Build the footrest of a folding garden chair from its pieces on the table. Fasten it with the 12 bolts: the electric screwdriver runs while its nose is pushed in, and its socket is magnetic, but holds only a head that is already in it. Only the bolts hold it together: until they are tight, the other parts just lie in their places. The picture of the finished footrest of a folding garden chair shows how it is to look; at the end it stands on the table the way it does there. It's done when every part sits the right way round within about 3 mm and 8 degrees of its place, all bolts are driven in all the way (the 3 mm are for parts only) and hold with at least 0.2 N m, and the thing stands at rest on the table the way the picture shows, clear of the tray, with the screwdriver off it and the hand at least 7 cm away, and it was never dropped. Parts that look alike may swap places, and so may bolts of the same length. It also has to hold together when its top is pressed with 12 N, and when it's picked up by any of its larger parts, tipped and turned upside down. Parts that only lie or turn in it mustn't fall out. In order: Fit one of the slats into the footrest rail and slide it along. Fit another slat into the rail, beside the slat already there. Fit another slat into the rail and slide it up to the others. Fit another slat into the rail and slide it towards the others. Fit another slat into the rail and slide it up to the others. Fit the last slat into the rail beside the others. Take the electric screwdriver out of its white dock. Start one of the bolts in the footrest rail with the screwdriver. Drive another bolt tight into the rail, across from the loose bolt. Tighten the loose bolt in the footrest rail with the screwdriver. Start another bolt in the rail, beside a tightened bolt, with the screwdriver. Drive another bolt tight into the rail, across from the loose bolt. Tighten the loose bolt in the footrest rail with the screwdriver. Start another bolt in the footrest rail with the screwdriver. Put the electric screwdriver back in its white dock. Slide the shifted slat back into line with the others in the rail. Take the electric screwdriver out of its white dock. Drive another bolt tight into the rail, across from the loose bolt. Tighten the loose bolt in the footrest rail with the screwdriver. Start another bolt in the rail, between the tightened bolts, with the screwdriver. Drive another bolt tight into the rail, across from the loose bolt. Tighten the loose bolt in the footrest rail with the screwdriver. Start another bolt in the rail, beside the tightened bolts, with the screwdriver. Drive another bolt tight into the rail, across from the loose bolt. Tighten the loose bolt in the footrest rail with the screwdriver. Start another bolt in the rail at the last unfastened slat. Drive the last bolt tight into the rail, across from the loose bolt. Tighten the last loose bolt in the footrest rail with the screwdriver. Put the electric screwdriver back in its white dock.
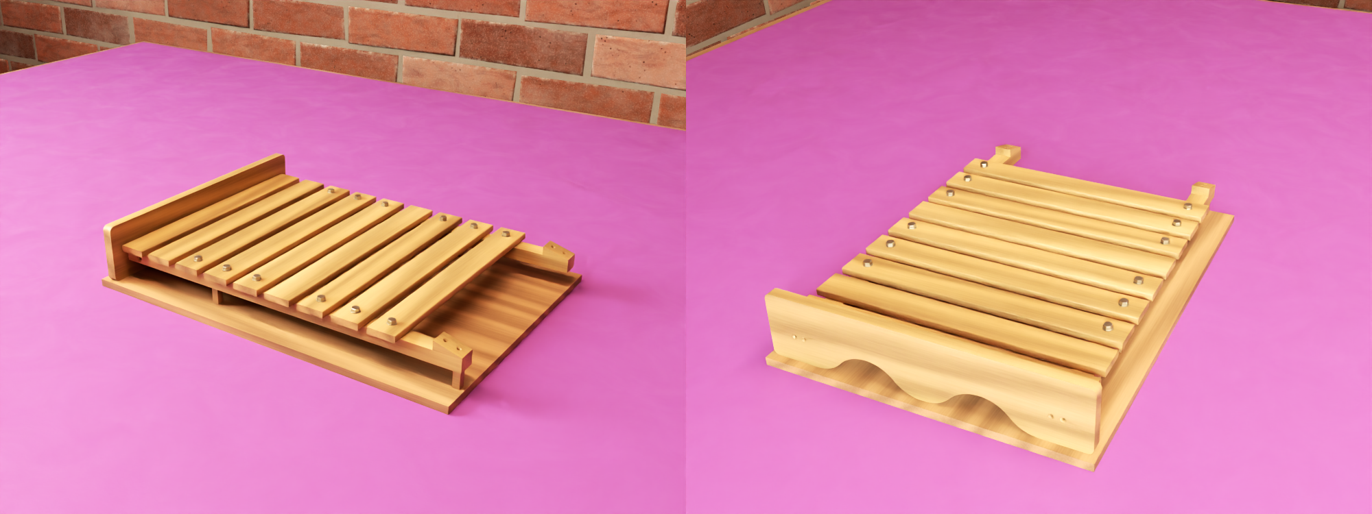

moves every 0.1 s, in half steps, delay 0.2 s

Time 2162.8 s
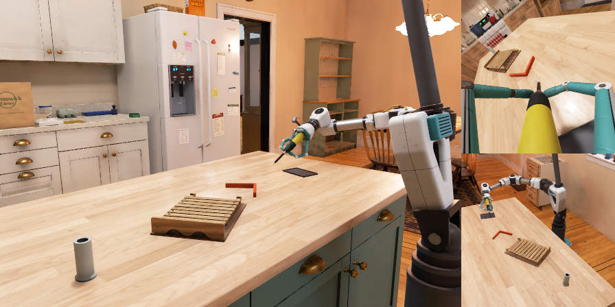C511 R558577651430557457518572567020t500485666i515509666m486509666e688534638

R456462372548520482500t500514491e493414495
R450470369544518481500
R446474370538516480500
R446476370536514480500e403390489
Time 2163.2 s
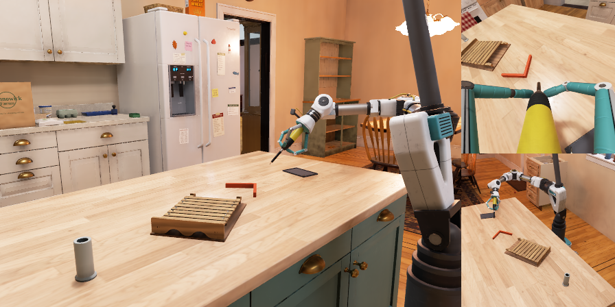C511 R552572635432570481531552580020t500485666i515509666m486509666e691524637

R447480374530512480500e385386480
R444480377527510479500
R444488380523510478500e357402460
R439494383519508479500e352414448
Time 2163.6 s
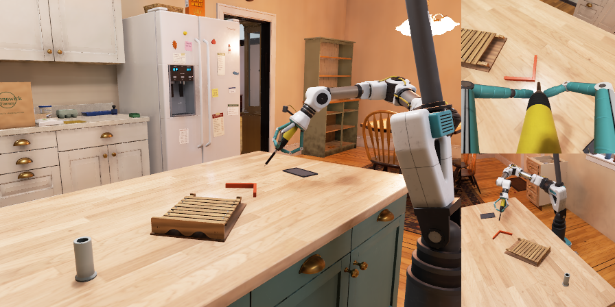C511 R542569613440580503543529586020t500485666i515509666m486509666e670500634

R438494385514504477500
R441486382513500475500
R442482378510498475500e361452424
R441490379508496475500
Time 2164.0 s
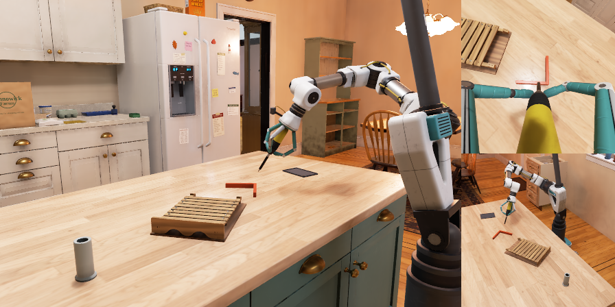C511 R532569595451587512548515586020t500485666i515509666m486509666e645487624

R436498383503492473500
R433500386499488472500
R432500387495484470500
R427500388494478468500e377536419
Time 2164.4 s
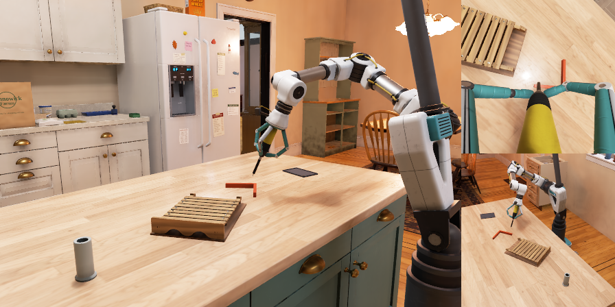C511 R522569575465593514546504589020t500485666i515509666m486509666e622483610

R424506394491472465500
R424510402487468464500
R431516417486466465500
R446520441486470472500
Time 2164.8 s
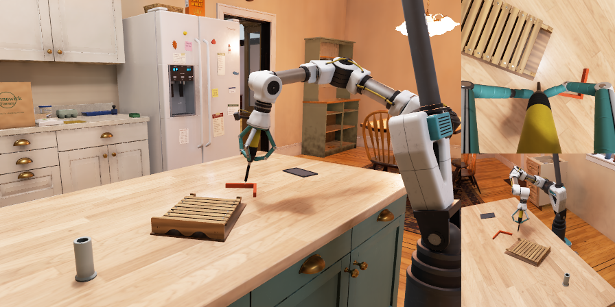C511 R511571557483598506533500594020t500485666i515509666m486509666e601490596

R463516460490476479500
R483508477
hold
hold
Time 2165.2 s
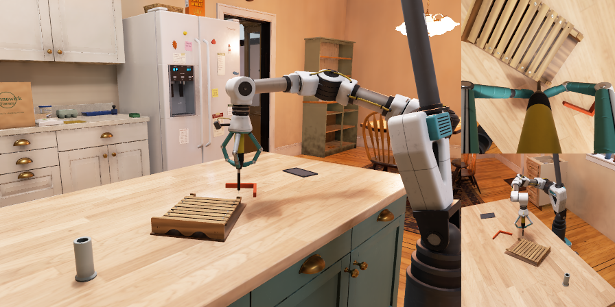C511 R504574549497600498520503598020t500485666i515509666m487509666e590499586

hold
hold
hold
hold
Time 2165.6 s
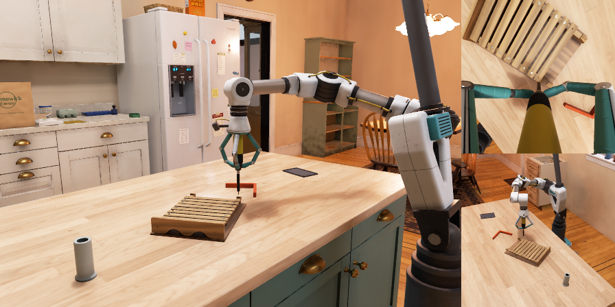C511 R504575548498600497519503598020t500485666i515509666m486509666e588501584

hold
hold
hold
hold
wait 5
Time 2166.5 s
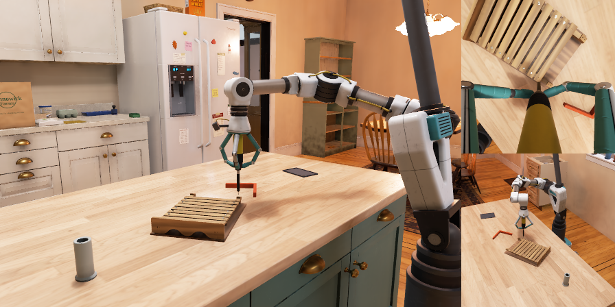C511 R504575548498600497519503598020t500485666i515509666m486509666e589500584

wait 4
Ri470486477
hold
hold
R500498497i470487478
R500500497
R499504496
R496508495
R496508495
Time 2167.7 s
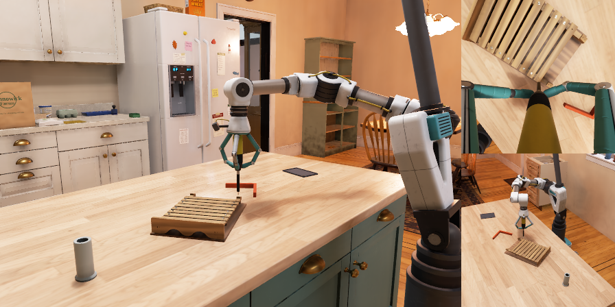C511 R504575548498600497519503598020t500485666i515509666m487509666e588501584

R495508494
R496508495
R495508494
R496508495
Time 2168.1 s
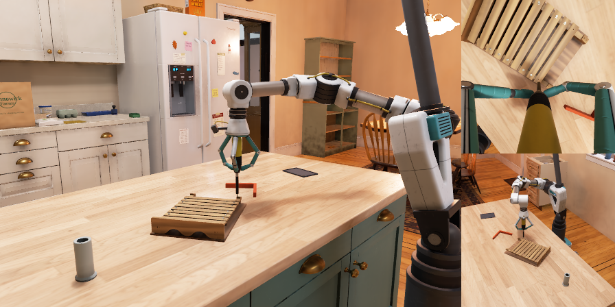C511 R503577548498600497519503598020t500485666i515509666m487509666e588502583

R497506497
R499504498
R502502499
hold
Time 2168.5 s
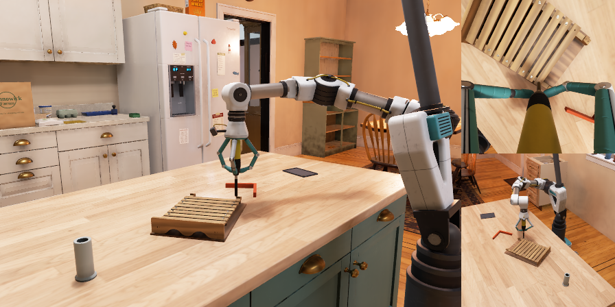C511 R502579547498600497519503598020t500485666i515509666m487509666e587503583

R503500497
hold
R502500499
hold
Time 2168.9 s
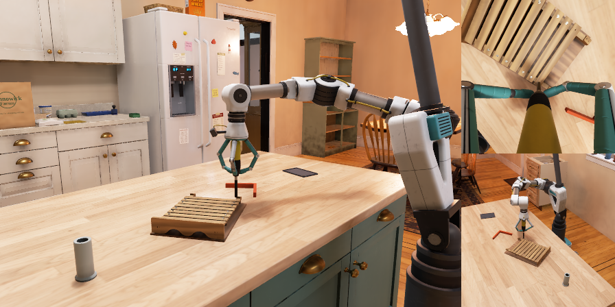C511 R502580547498600497519503598020t500485666i515509666m487509666e587504583

R502500499
R502500499
R503502497
hold
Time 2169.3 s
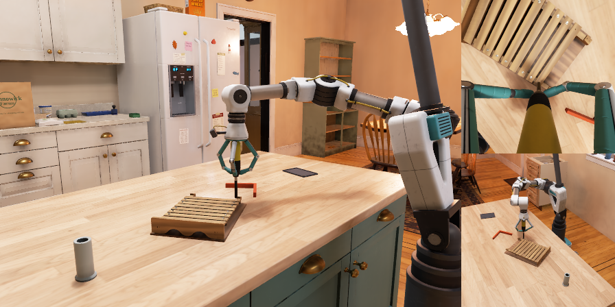C511 R502580547498600497519503598020t500485666i515509666m487509666e587504583

R503500500
R503500500
R502502499
hold
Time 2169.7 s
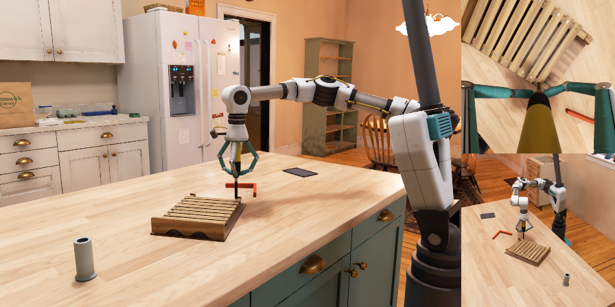C511 R502581547498600497519503598020t500485666i515509666m487509666e587504583

R502502499m526489479
R502496499
Ri470486477
hold
hold
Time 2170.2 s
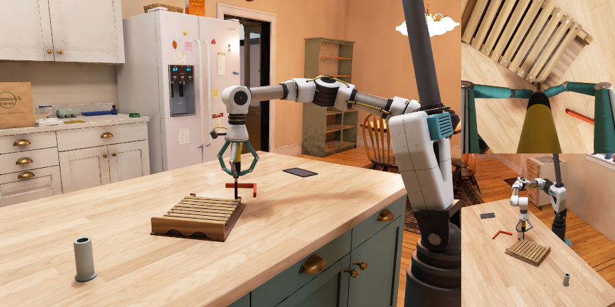C511 R502581547498600497519503598020t500485666i515509666m487509666e587505583

Ri470487478
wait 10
R503500497
R503504497
R503508497
hold
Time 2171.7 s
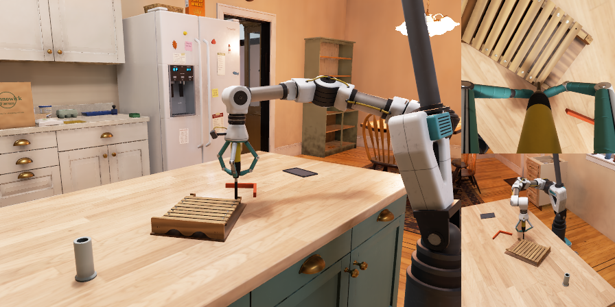C511 R502581547498600497519503598020t500485666i515509666m487509666e587504583

R502506499
hold
hold
R502506499
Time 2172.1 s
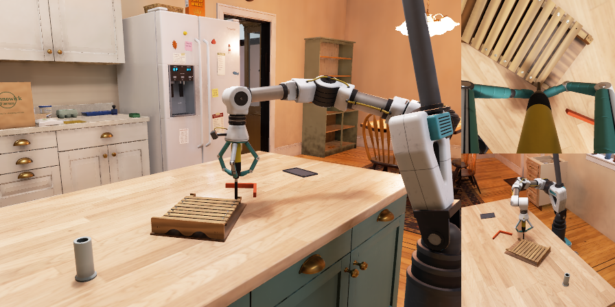C511 R502582547497600497519503598020t500485666i515509666m487509666e587505583

hold
hold
hold
hold
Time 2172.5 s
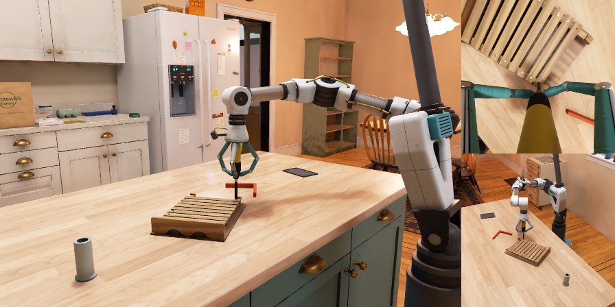C511 R502582548497600497519503598020t500485666i515509666m487509666e587505583

R502506499
hold
hold
hold
